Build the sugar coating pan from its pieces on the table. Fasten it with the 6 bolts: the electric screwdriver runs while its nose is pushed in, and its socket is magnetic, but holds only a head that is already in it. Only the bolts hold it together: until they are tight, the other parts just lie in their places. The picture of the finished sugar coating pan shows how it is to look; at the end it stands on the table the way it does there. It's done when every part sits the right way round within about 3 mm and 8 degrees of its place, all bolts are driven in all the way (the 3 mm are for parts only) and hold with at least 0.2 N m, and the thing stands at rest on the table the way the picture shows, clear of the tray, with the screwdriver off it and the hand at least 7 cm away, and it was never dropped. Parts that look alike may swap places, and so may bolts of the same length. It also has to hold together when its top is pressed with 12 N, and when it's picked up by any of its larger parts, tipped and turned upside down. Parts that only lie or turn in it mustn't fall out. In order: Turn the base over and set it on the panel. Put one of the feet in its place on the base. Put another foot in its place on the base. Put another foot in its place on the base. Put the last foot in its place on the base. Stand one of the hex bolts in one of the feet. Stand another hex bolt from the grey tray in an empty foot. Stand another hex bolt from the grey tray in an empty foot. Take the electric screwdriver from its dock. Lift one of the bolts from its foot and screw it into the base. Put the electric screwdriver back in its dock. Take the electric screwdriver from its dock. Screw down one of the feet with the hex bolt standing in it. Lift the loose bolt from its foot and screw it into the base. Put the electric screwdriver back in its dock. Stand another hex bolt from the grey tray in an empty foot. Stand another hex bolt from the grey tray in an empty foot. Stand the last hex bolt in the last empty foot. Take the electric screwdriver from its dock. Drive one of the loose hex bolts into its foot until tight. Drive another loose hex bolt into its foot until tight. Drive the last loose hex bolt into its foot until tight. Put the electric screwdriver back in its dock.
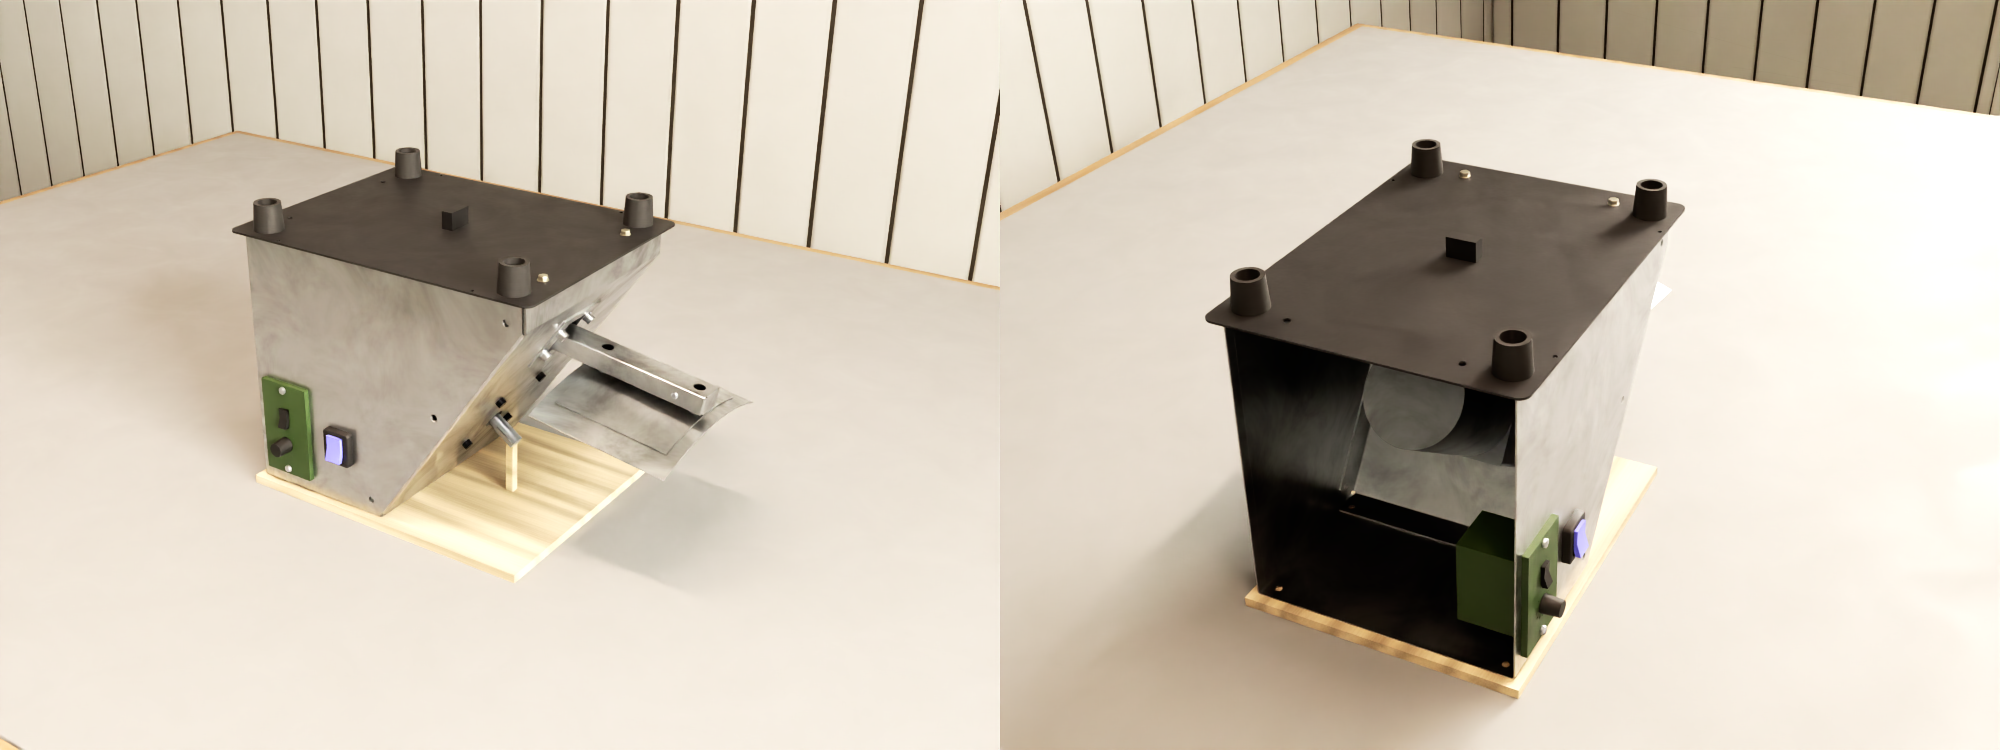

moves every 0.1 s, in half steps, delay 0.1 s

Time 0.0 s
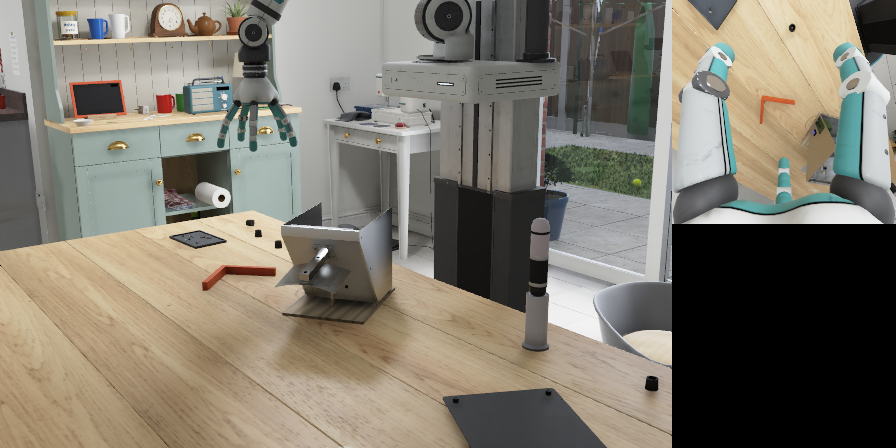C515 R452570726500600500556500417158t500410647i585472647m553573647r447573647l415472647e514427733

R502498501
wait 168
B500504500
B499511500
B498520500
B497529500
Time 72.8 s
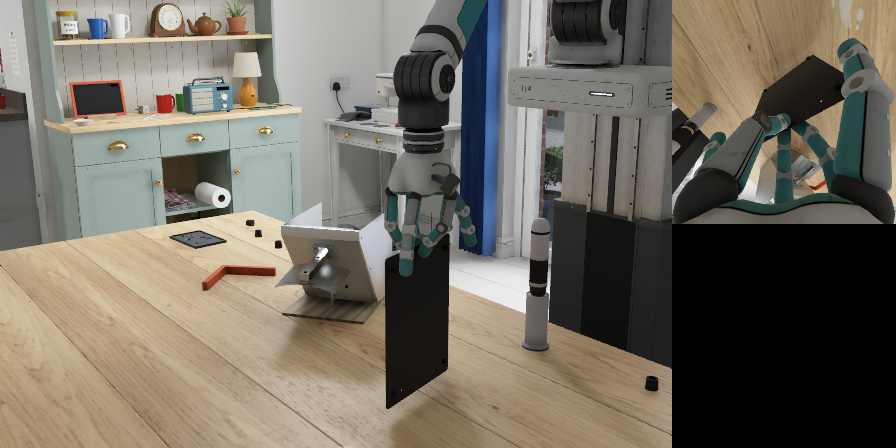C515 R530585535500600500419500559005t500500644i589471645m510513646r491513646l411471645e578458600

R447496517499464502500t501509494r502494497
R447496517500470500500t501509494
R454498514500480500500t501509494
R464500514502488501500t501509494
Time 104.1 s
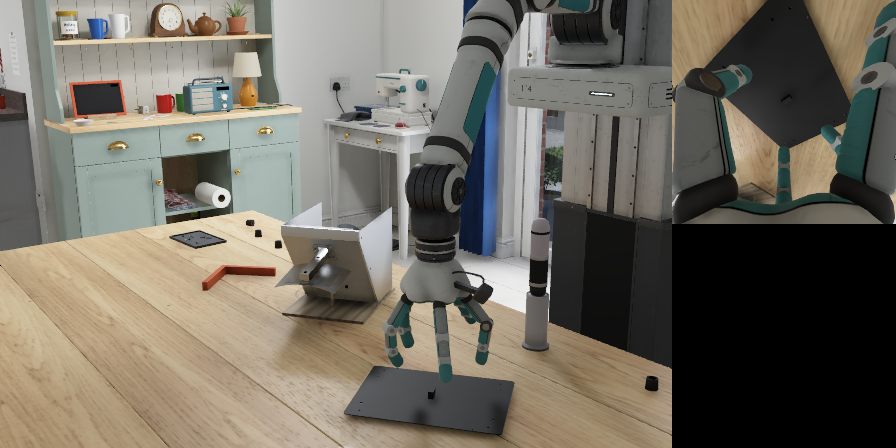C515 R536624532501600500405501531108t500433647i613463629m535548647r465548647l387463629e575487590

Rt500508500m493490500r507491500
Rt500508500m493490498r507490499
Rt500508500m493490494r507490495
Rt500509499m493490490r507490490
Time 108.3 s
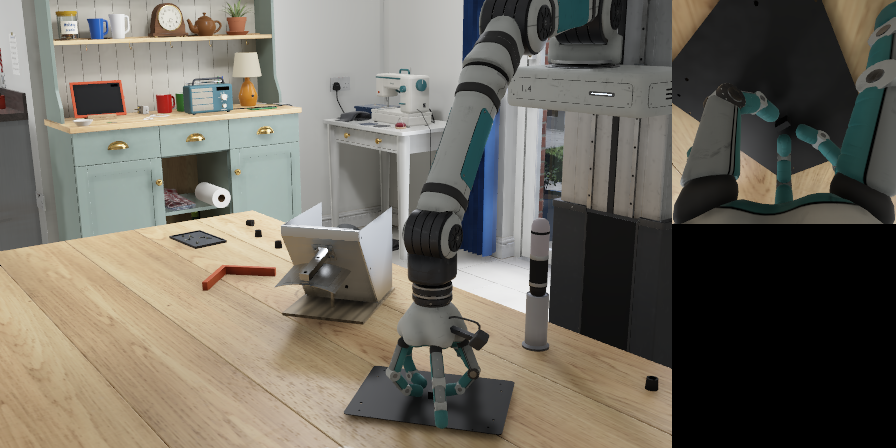C515 R534642531500600500405501531030t500477632i613464629m513519632r487519633l387463629e574505590

R501502503
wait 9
Rt500502500m499498500r501498500
Rt500505500m497496500r503496500
hold
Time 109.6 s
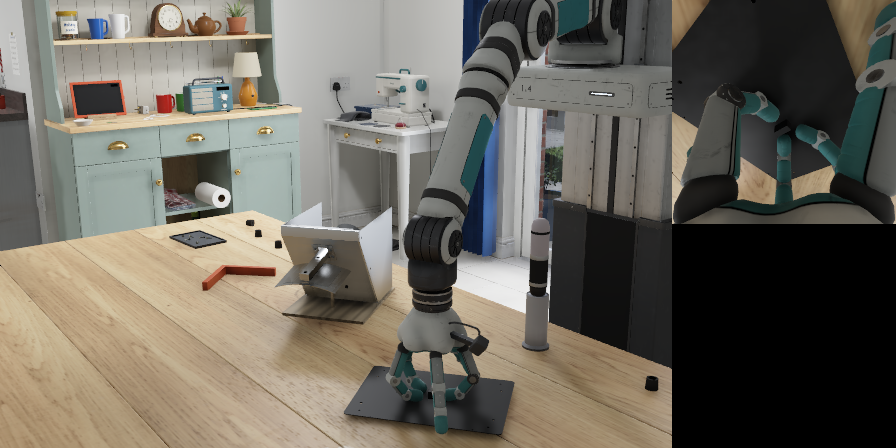C515 R534643531500600500405500531028t500478632i613464629m513518632r487518632l387463629e574506590

Rt500505500m497496500r503496500
Rt500504500m497496500r503496500
Rt500504500m497496500r503496500
Rt500505500m497496500r503496500
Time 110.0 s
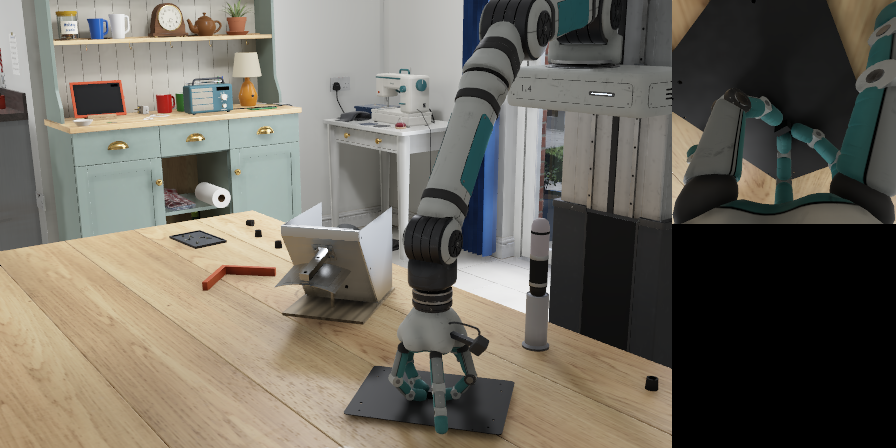C515 R534643531500600499405500531016t500484632i613464629m510513632r491513632l387463629e574506590

Rt500505500m497496500r503496500
Rt500505500m499498500r499500500
Rt500505500m500501500r499501500
R503496502t500501499m499499499r501498499
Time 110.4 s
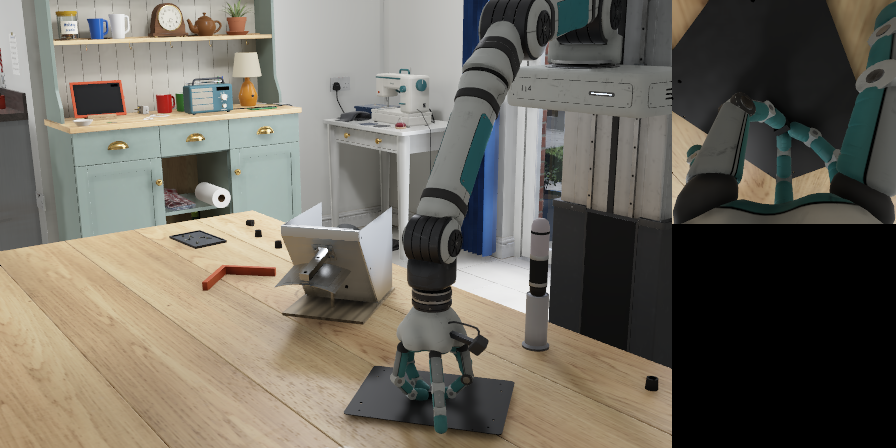C515 R534643531500600499405500531009t500490633i613464629m508511633r492511633l387463629e574506590

Rt500502497i497501503m498496497r503496497l502501502
Rt500503495i494502505m496493495r505493495l506502505
R501496503t500504496l507502506
Ri494502505m496495496l506502505
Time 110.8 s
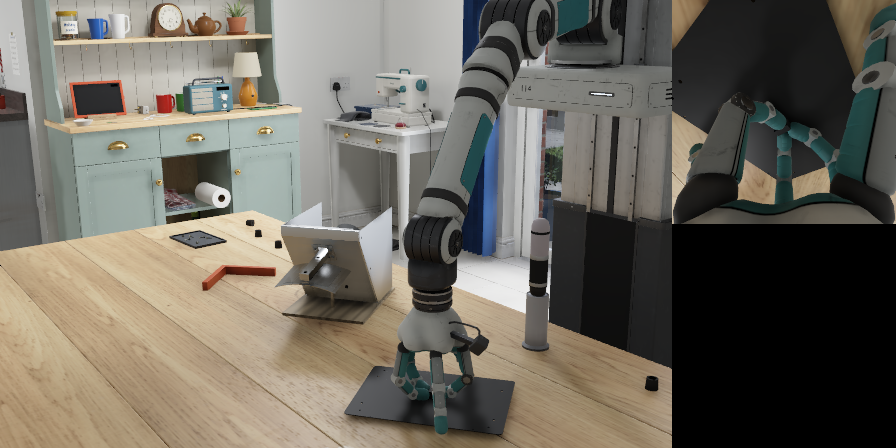C515 R534643531500600500405501531007t500490632i608465633m507510632r493510632l392465633e574506590

Rt500505496i494502505l506502505
Rt500509493i494502505m494493493r505492493l506502505
Rt500510493i494502504m493492493r506491493l506502504
Ri494502504l506502504
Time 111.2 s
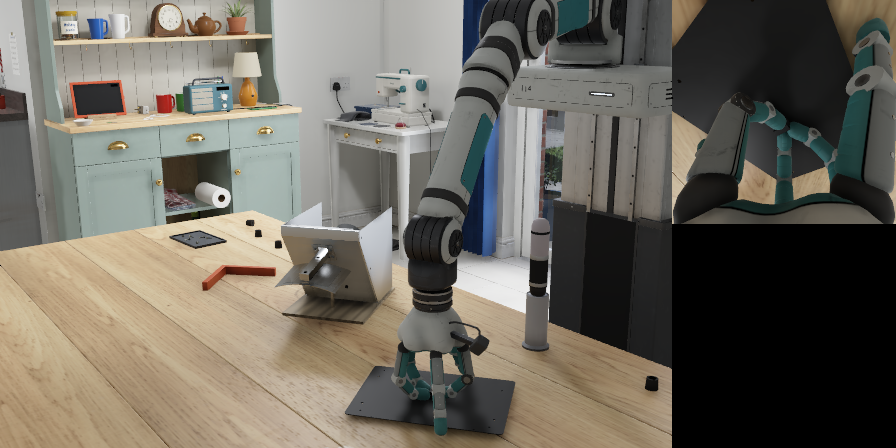C515 R534643531500600500405500531007t500490631i602467638m507509632r493510632l397467638e574506590

Ri494502504m493492492l503501502
Ri493502504r505491492l505501503
Rt500509492
Rl504501502
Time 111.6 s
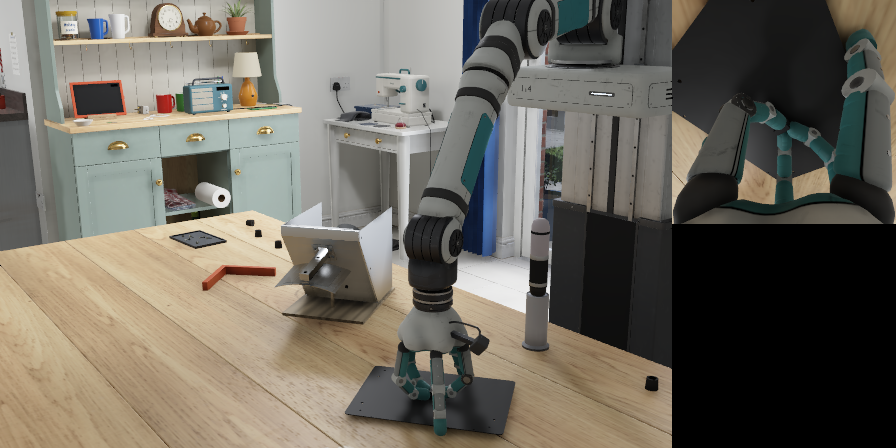C515 R534643531500600500405500530006t500490632i595469643m507509633r494510633l402468641e574506590

Ri497501502l504501502
Ri496501502
Rl505502503
Ri497501501r505490492l506502503
hold
R501486503i496501502
R501476503i495501502l507502504
R499462502
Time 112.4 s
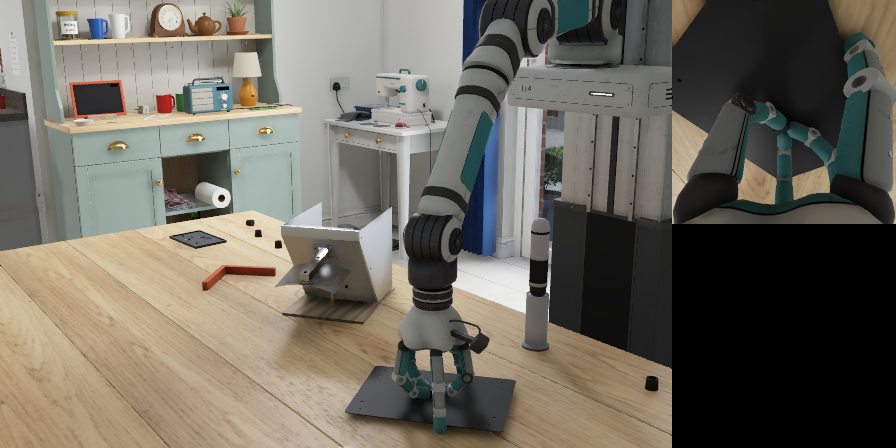C515 R534642531500600500405500531006t500490632i594470643m507509633r494510633l403469641e574505590

R501456503
R501456503
R499462504502500501500
R499472502
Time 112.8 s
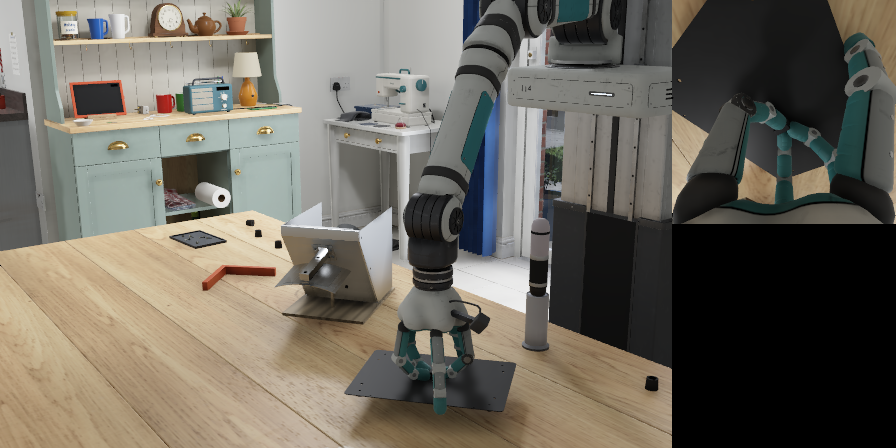C515 R534634531500600499405500531006t500490632i594470643m507509633r494510633l403469641e574497590

R501482503r505490491
R501490503
hold
hold
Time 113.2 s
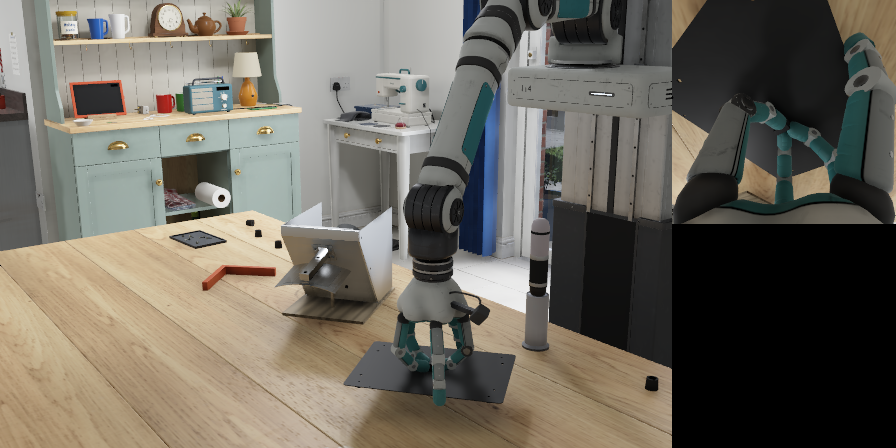C515 R534631531500600500405500531006t500490632i594470643m507509633r494510633l403469641e574494590

hold
hold
hold
hold
hold
hold
hold
hold
hold
hold
hold
Rt500509493
hold
hold
Rr504489491
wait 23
Rr504489490
Rm492492492
R499488504
R500468510
R496444519500498500500
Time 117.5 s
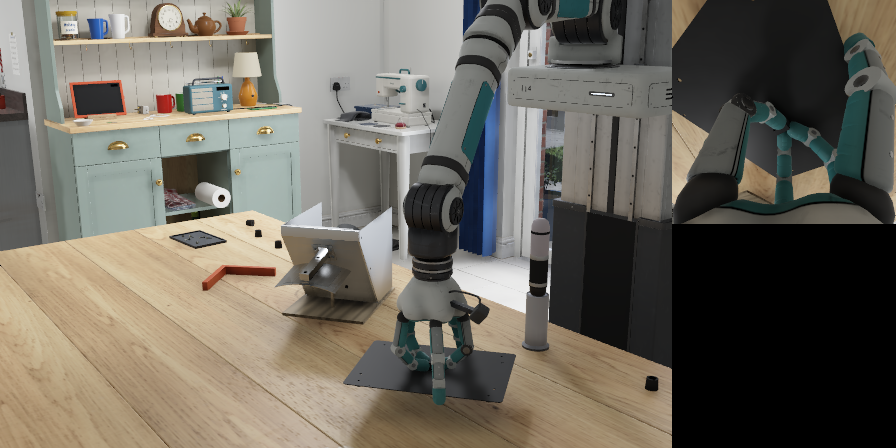C515 R534630532500600500405500531006t500490632i594470643m507509633r493510633l403469641e574494590

R491430540500492500500
R485426560500486500500
R484426569500484500500
R485426570500482500500
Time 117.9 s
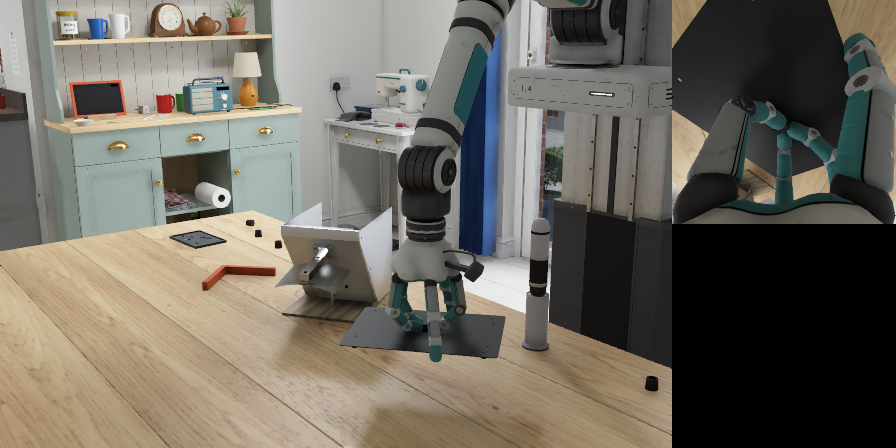C515 R532616541499600500403500524006t500490632i594470643m507509633r493510633l403469641e573479594

R485428570501480498500
R483428571501478498500
R480428571500476500500r504489490
R480430574502474501500
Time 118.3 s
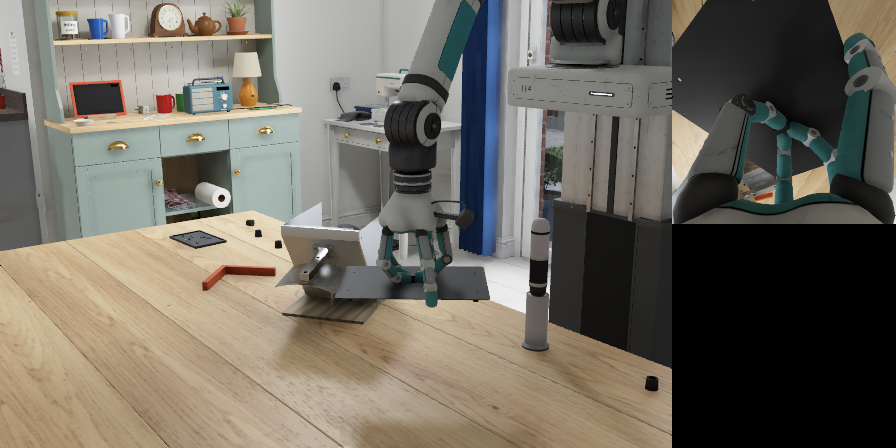C515 R528602556500600499400500508006t500490632i594470643m507509633r493510633l403469641e572461603

R484434576503474499500
R484440579501474498500
R481454587500472500500
R480470596502472501500
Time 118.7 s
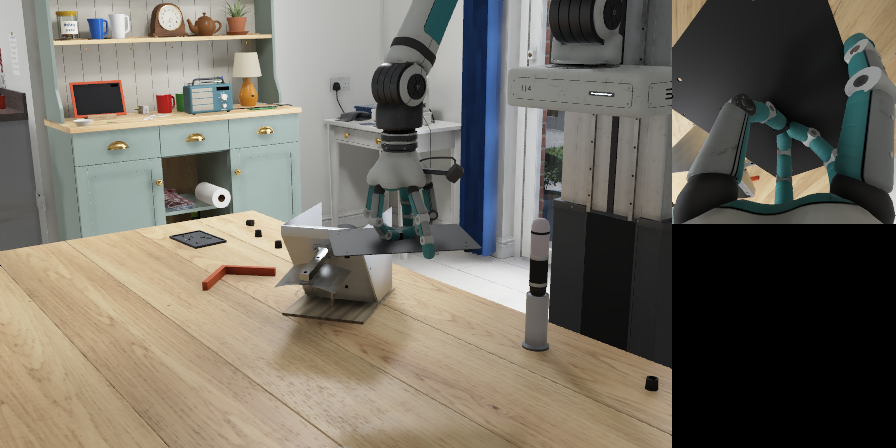C515 R524589572500600499401500488006t500490632i594470643m507509633r493510633l403469641e572448614

R479486597502472501500
R479494597500470500500
R479496597500470500500
R479494600502470501500
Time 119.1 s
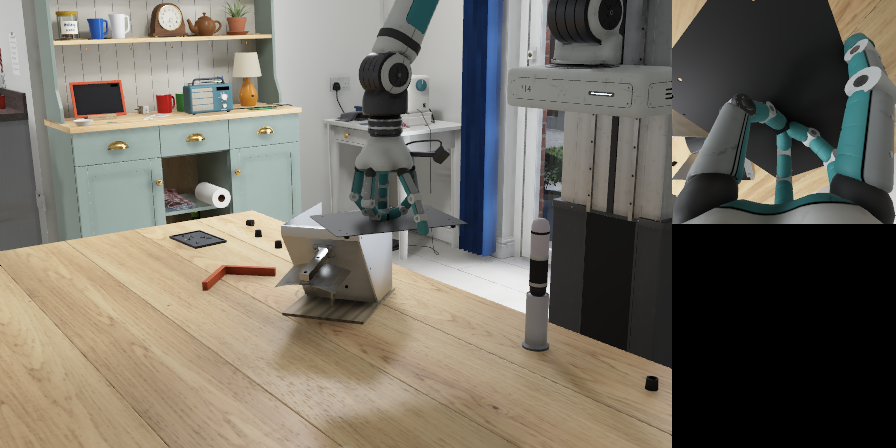C515 R520587593500600499406500467006t500490632i594470643m507509633r493510633l403469641e570441625

R478494599502470501500
R478496599503470499500
R478498599502470501500
R479498600500470500500
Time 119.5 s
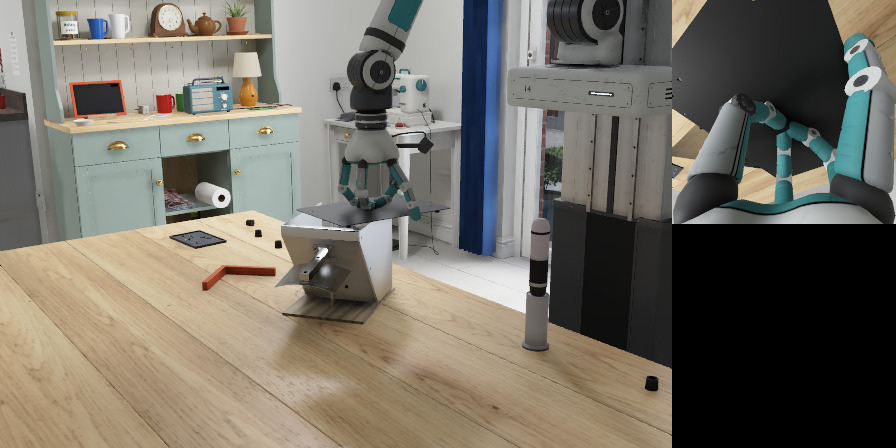C515 R515587614500600499416500446006t500490632i594470643m507509633r493510633l403469641e566439636

R478496599500470500500
R478498599502470501500
R479498597502472501500
R479498597502474501500m493493492
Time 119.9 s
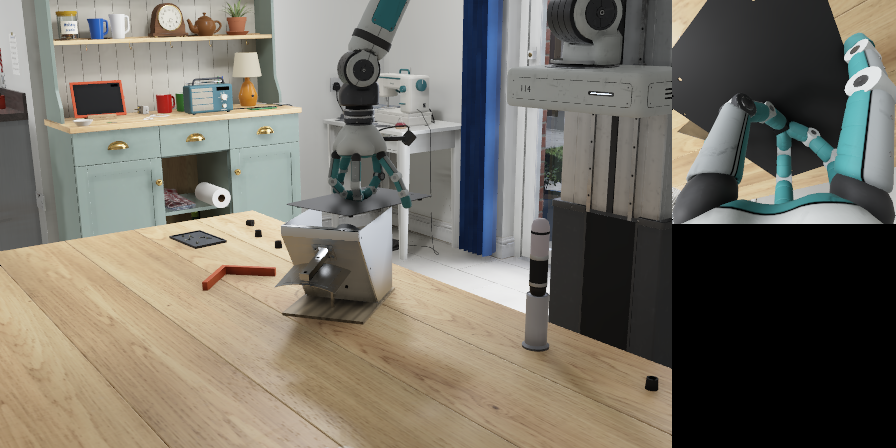C515 R510587635500600499430499428006t500490632i594470643m506509633r493510633l403469641e563438647

R476496595502474501500
R476496595502474501500
R478496594502476501500l506501503
R479496593502478501500
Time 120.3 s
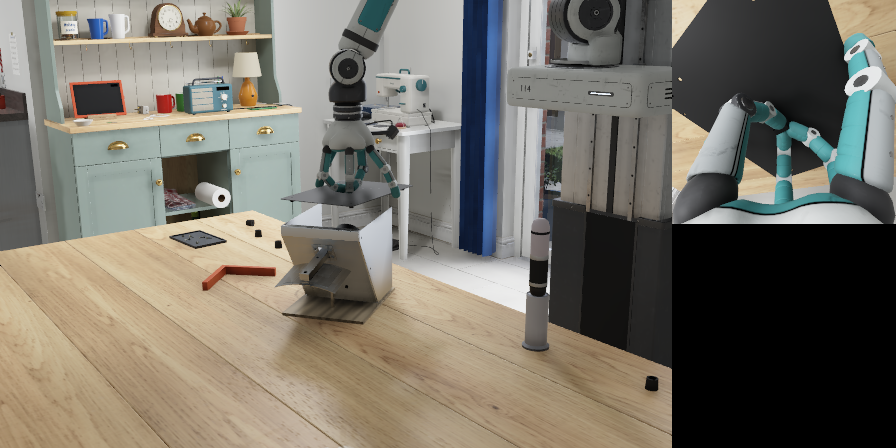C515 R504587656500600499445499416006t500490632i594470643m506509633r493510633l403469641e561439658

R478496594502480501500
R477496596502480501500
R479496593500482500500
R482496585500486500500r504489491
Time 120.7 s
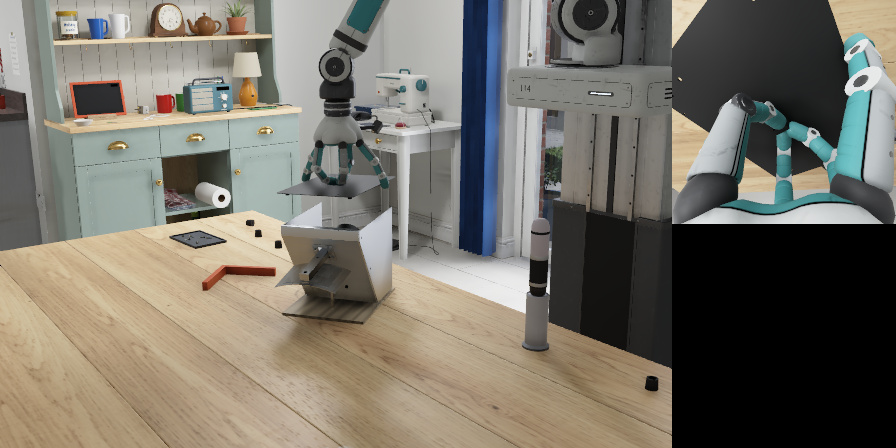C515 R499587677500600499459499409006t500490632i594470643m506509633r493510633l403469641e559441669

R489496565502490501500
R493494541502494501500
R499494519
R500494507
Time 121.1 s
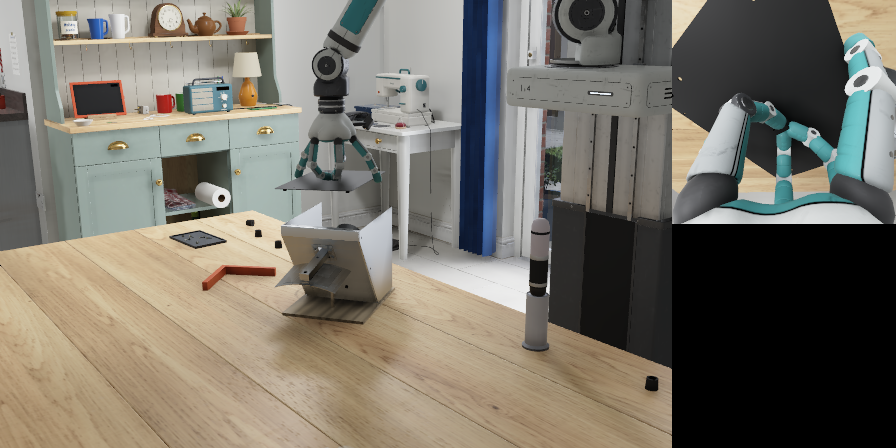C515 R496587689500600499465499406006t500490632i594470643m506509633r493510633l403469641e558444677

R501494503502500501500
hold
hold
hold
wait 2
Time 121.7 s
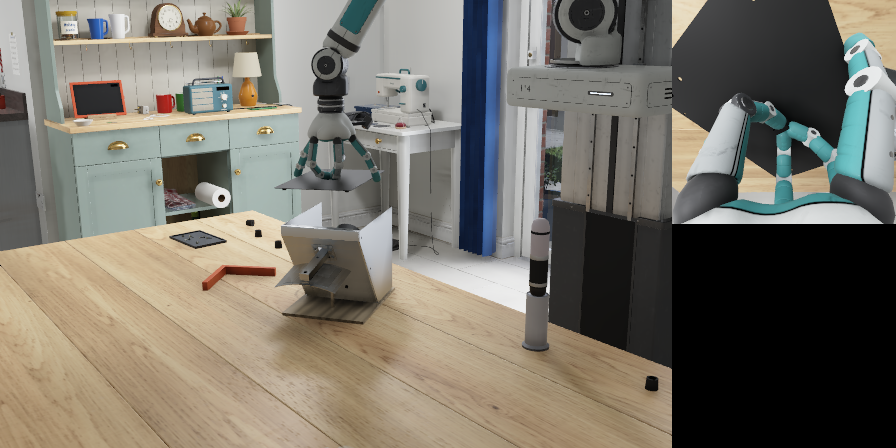C515 R496587690500600500465500406006t500490632i594470643m506509633r493510633l403469641e558444677

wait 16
Rm494493492
hold
hold
Rr503489491
Rt500510492
hold
hold
hold
hold
hold
hold
hold
hold
hold
hold
hold
hold
hold
hold
hold
R504496483
R505498462
R507500437499498502500
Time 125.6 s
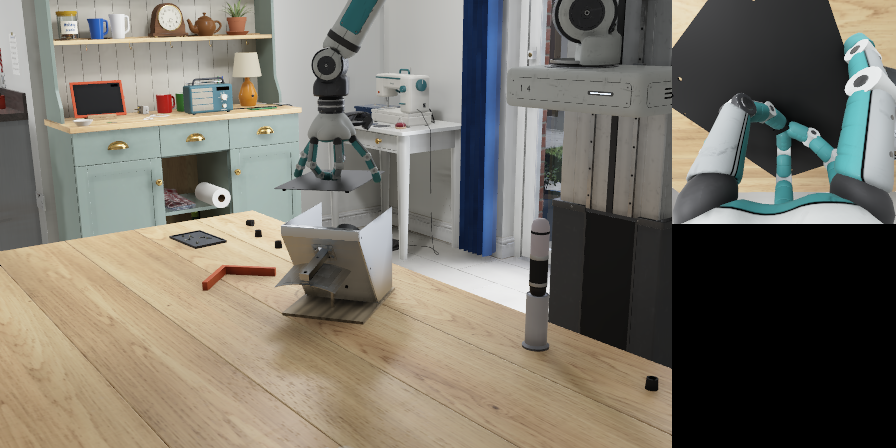C515 R496587687500600499465499406006t500490632i594470643m506509633r493510633l403469641e558444676

R510502419501498503500
R513502407l506502503
R511502400
R509504399499498502500
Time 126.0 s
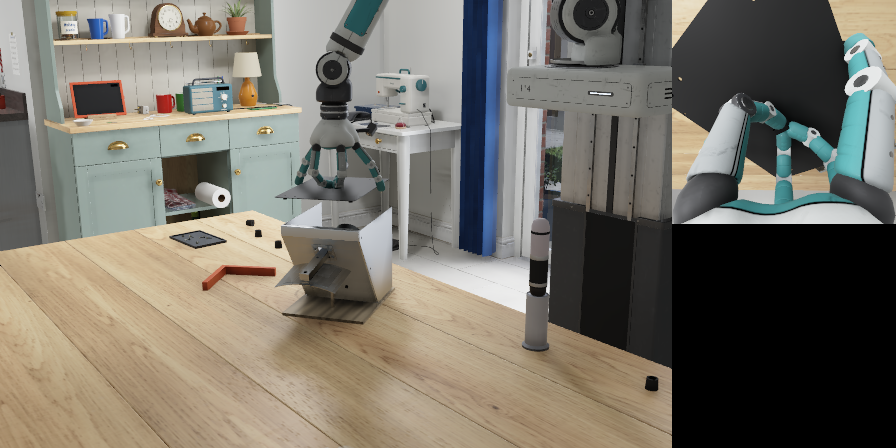C515 R498589669499600500466500406006t500490632i594470643m506509633r493510633l403469641e557443668

R510504402m494493493l507502504
R510506415499498502500t500510491
R510508434
R507512461499500502500l506501503
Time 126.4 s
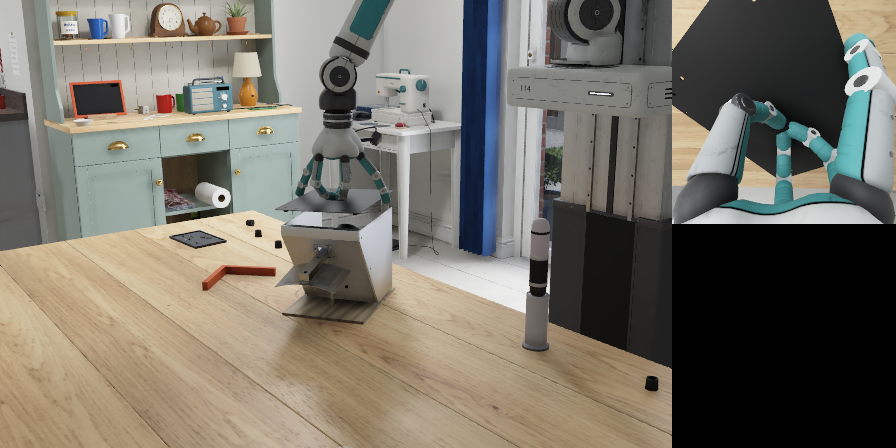C515 R499591650498600500467500405006t500490632i594470643m506509633r493510633l404470642e557443657

R504514483
R502512497
R500506500
R502502501
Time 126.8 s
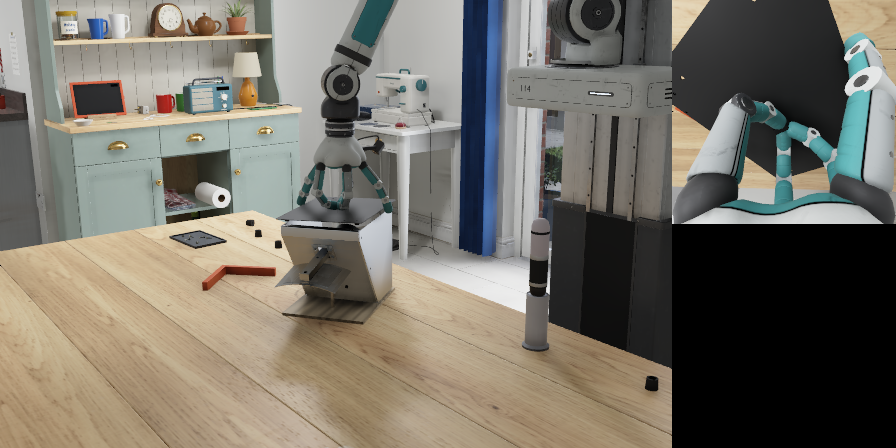C515 R500594646497600500467499406006t500490632i594470643m506509632r493510633l404470642e556445653

hold
hold
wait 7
R502500501
R502504501
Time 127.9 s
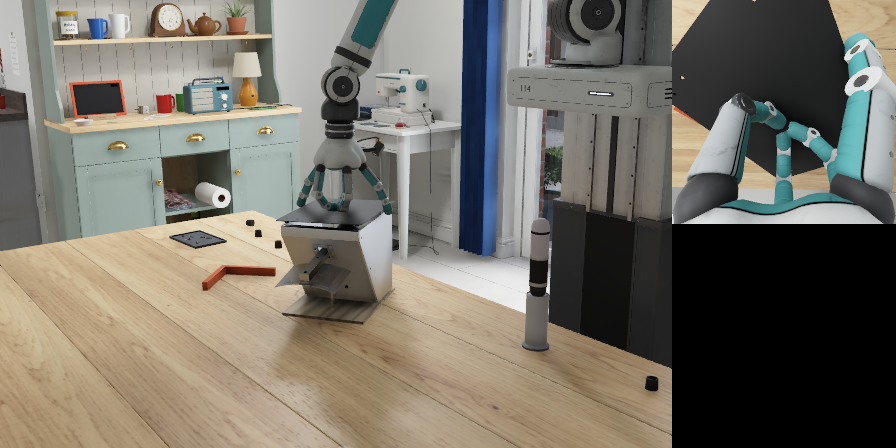C515 R500595646497600500467499406006t500490632i594470643m506509632r493510633l404470642e555446653

R502504501
R502502501
R502502501
R502502501
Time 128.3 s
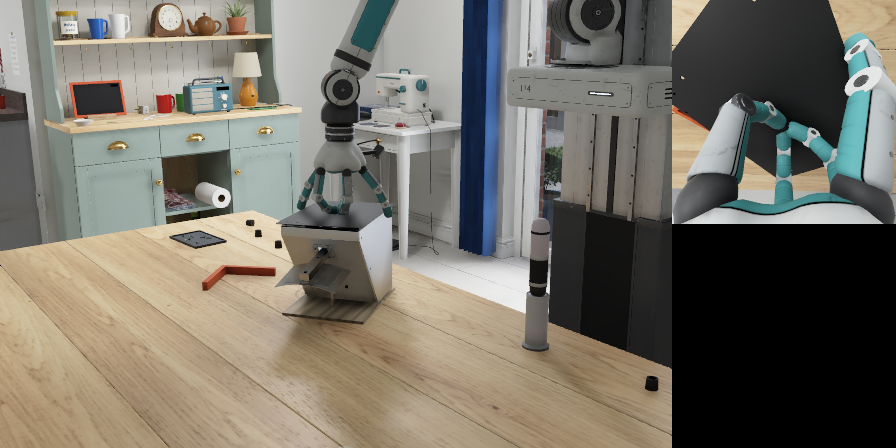C515 R500597646498600500467499406006t500490632i594470643m506509633r493510633l404470642e554447653

hold
R503498499
R503498499
hold
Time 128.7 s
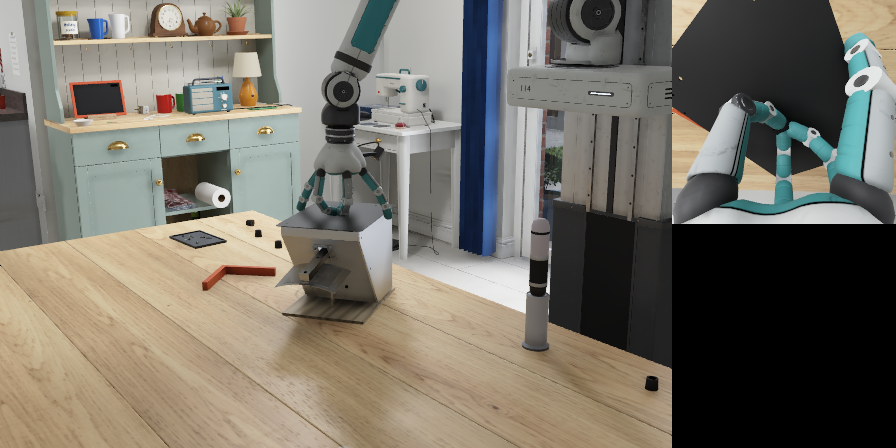C515 R500597646497600500467499406006t500490632i594470643m506509633r493509633l404469642e554447653

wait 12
Rm495493494
hold
hold
R502498501
hold
R502500501t500507494i497501502m497496496r502493494l504501502
R502498501t500502499i499500500m499499499r501498499l501500501
R502496501t500499500i499500500m500501500r500501500l501500500
R502494501i499500500r499501500l501500500
R502492501t500499500m501501500l501500500
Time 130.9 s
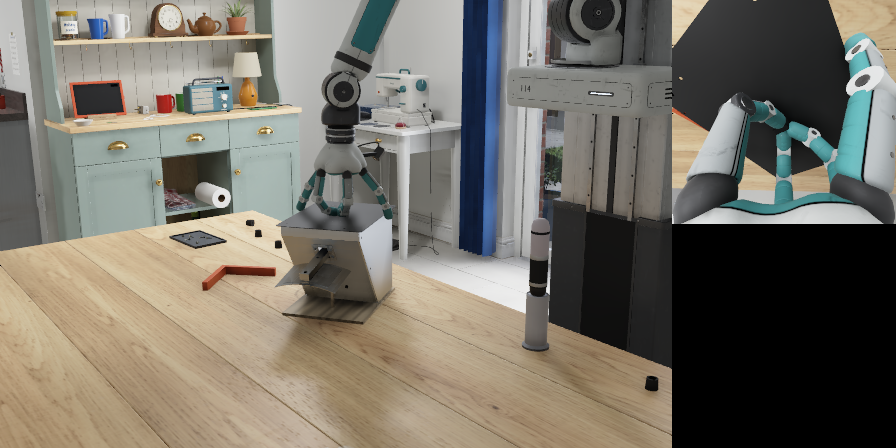C515 R500597646497600500467499406009t500488633i594470642m507510633r492510633l403469641e554447653

R502492501t500499499r499501499
R502492501t500496499m503503499r498503500
Rt500495499i507497496m503504499r498503500l493498496
Rt500496500i512495493m502503500l491497494
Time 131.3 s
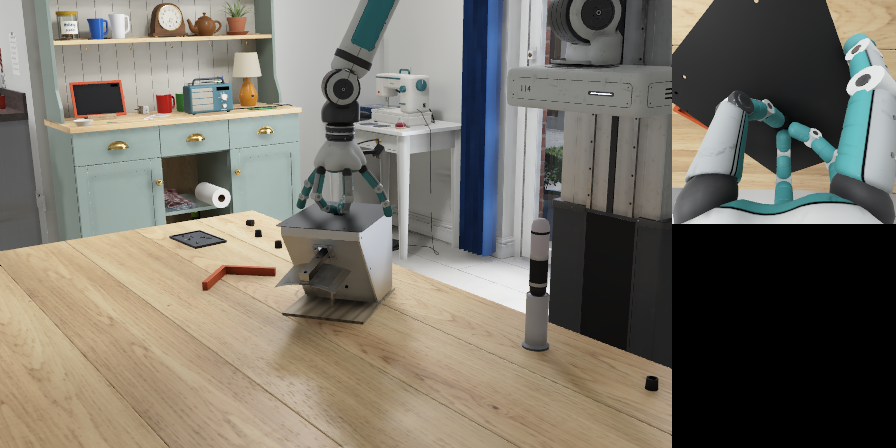C515 R500596646497600500467499406015t500485632i595470642m509512632r491513633l403469641e555446653

Ri511496493l490496493
Ri512496491l490496493
Ri509497493l492497494
Rl494498495
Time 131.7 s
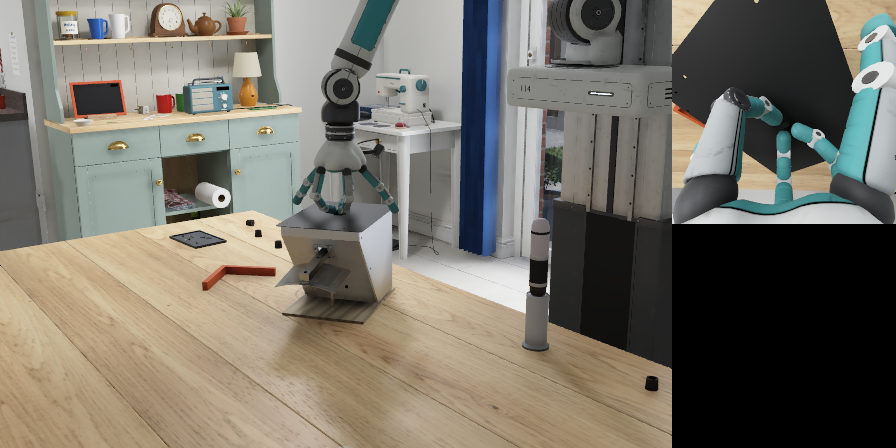C515 R500596646497600500467499406018t500483632i607465634m510514633r490514633l392465633e555446653

Ri503499497
hold
Rl499500499
Ri504499496
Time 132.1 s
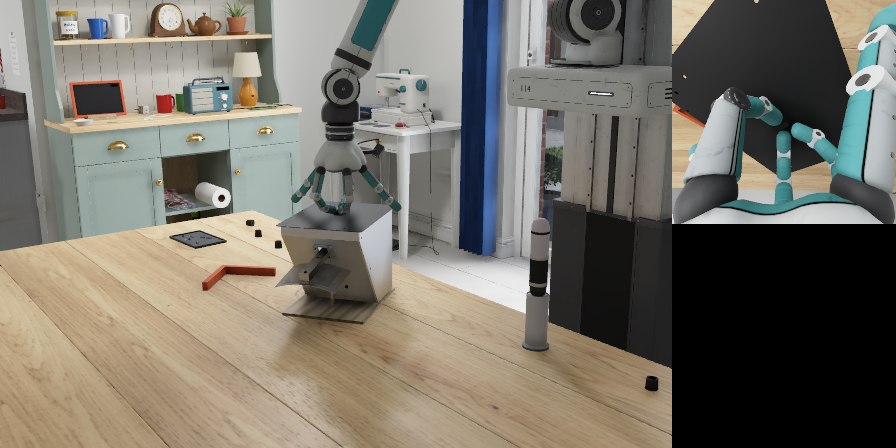C515 R500596646497600500467499406018t500483632i610464632m510514633r490514633l389464631e555446653

Ri504499496
hold
Ri504499496
hold
Ri504499496
Ri504498496
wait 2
Ri501500499m500499500
R499500502t500501500r501499500
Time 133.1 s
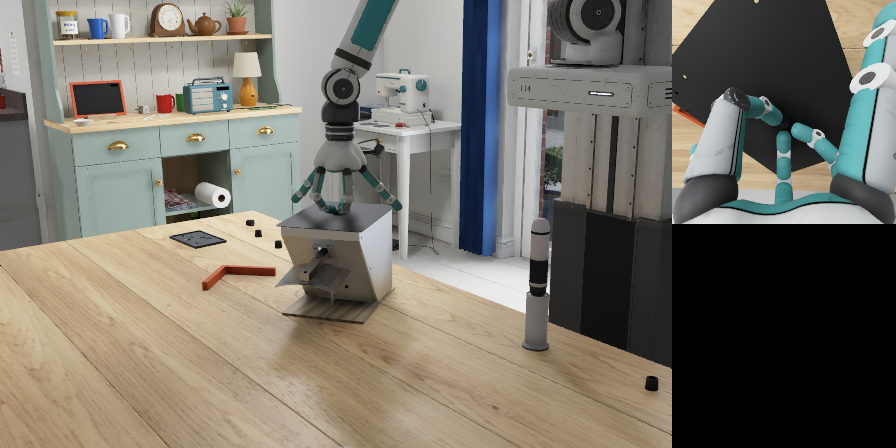C515 R500596646497600500467499406018t500483632i613463629m510514633r490514633l389464631e555446653

R498502503t500502500m499498500r502498500
Rt500505500m497496500r503496500
Rm497496500r503496500
R502498501t500505500m497496500r503496500
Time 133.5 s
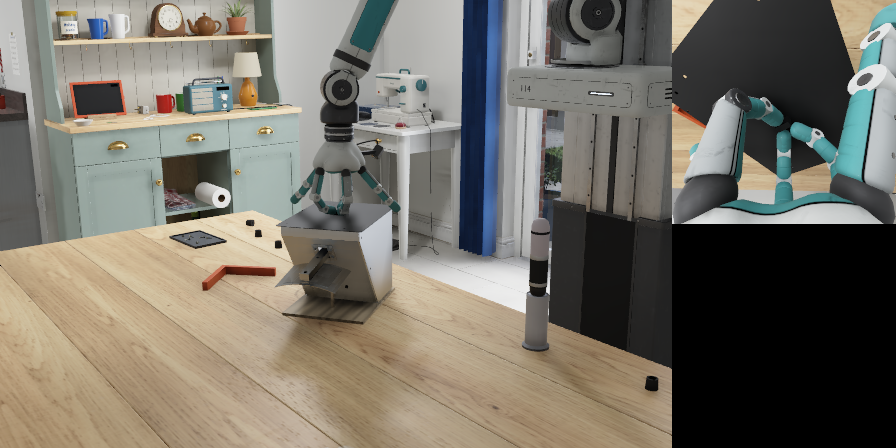C515 R499597646497600500467499406014t500485632i611464631m509512633r491512633l389464631e554447654

Rt500505500m500500499
Rt500505500r500500499
Rt500501499m498497498r502498498l499499499
Rt500502496i499500501m496495497r503495495l502500501
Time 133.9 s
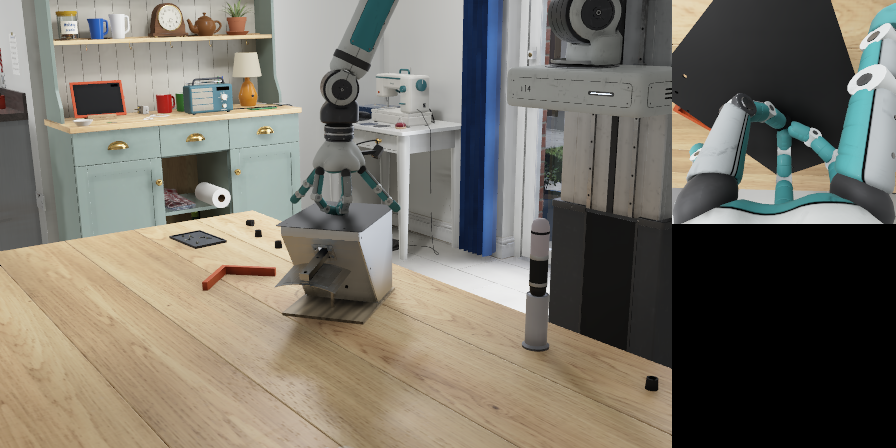C515 R499596646497600500467499406008t500490633i611464631m508511633r493510634l389464631e554447654

Ri495501504l505501504
Rt500503498i493502506r502495497l506502505
Ri493502505r502497498l506502505
Ri494502505l506502505
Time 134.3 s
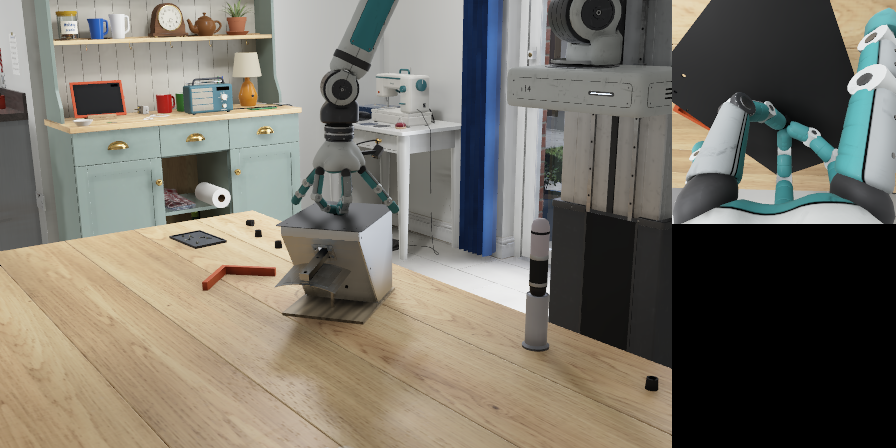C515 R499596646497600500467499406006t500490632i607465634m507509633r494509632l393465634e554447654

Rl506502505
Ri495502503r501496498l506502504
Ri499501501l502501502
hold
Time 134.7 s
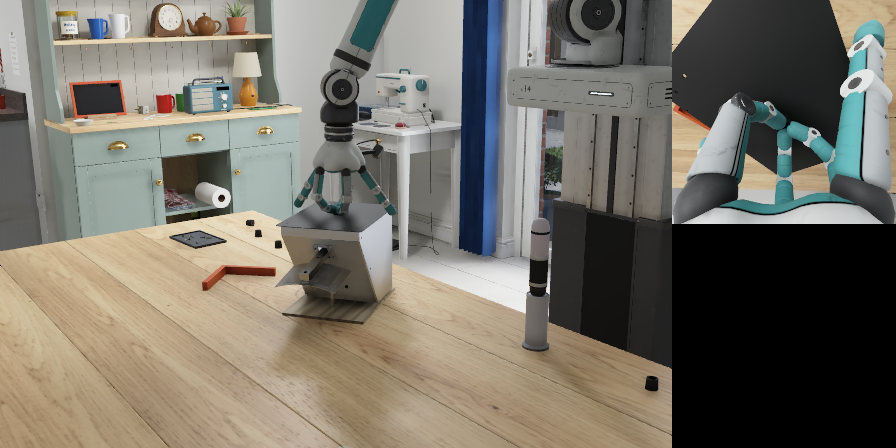C515 R499596646497600500467499406006t500490632i601467639m507509633r494510632l400467640e554447654

Rl501501501
Ri502499499l501500500
Rl500500499
Rl499500499
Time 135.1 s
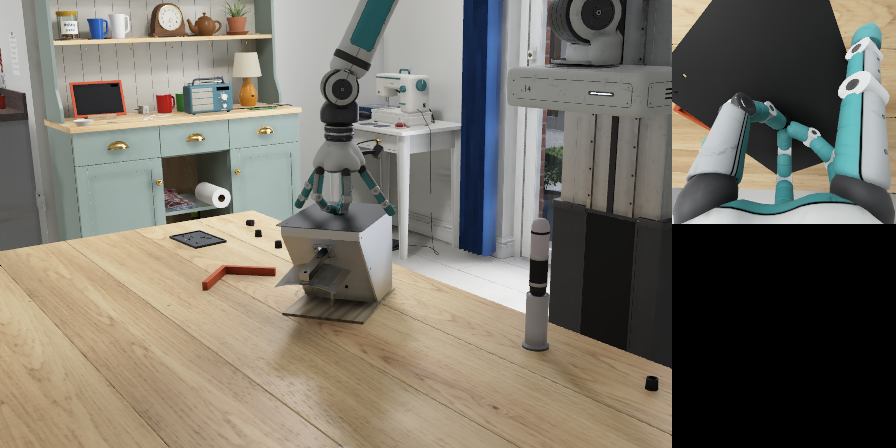C515 R499596646497600500467499406006t500490632i601468640m507509633r494509633l402468641e554447654

Rl503501502
Ri499500501m498496497l506502503
Rl505502503
hold
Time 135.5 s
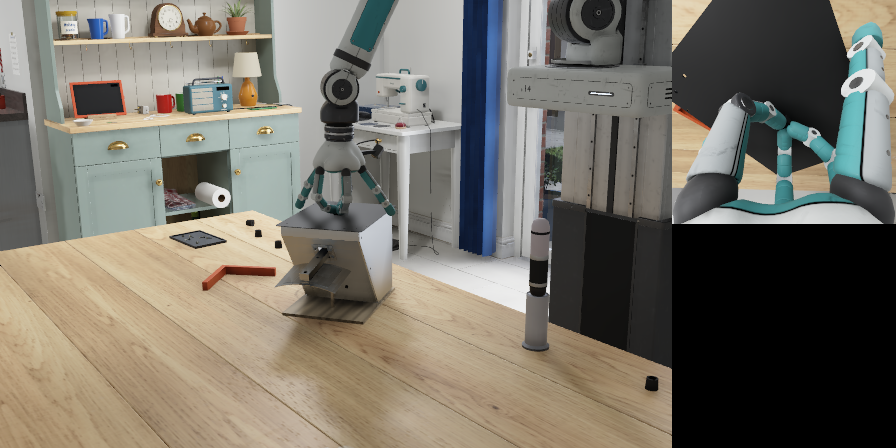C515 R499596646497600500467499406006t500490632i601467639m507509633r494509633l403469642e554447654

Ri500500499l503501501
hold
hold
hold
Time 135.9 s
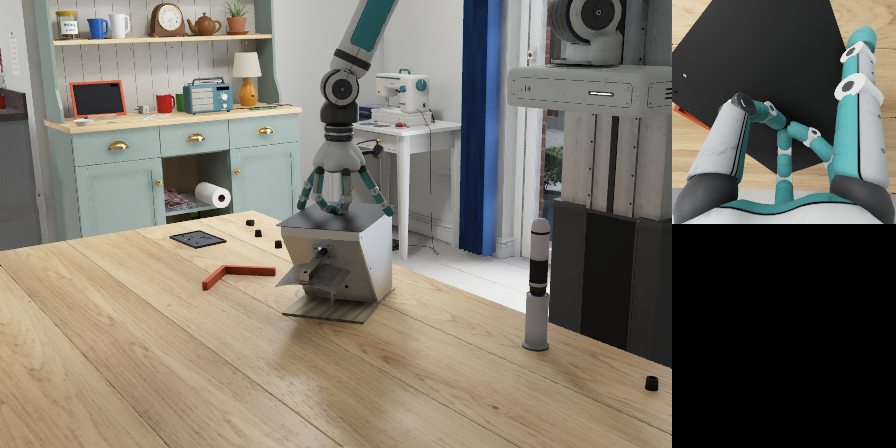C515 R499596646497600500467499406006t500490632i598468641m507509633r494509633l407470643e554447654

hold
R504500501
hold
Rt500503497
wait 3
Rt500503499m497497498r502497498
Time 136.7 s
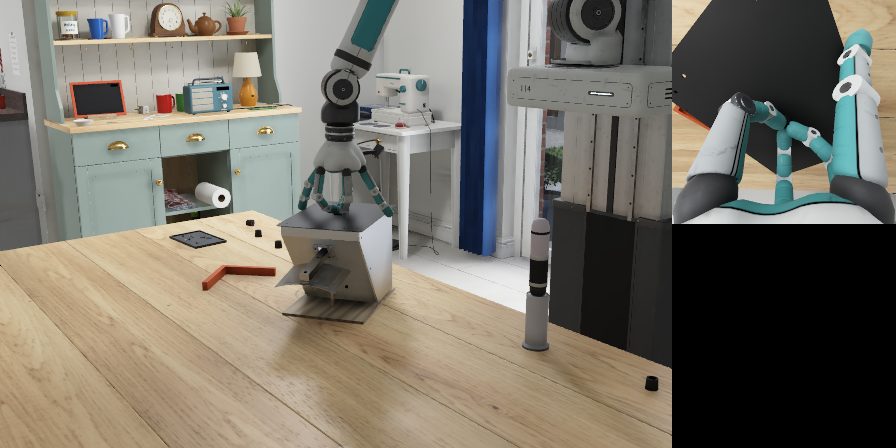C515 R500596646497600500467499406005t500490631i596469642m507508632r494509632l408470643e555446653

hold
hold
Rt500503498
Rm498497498
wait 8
Rr501496497
R500502500
R499504497
R499504494
R499502494r502497498
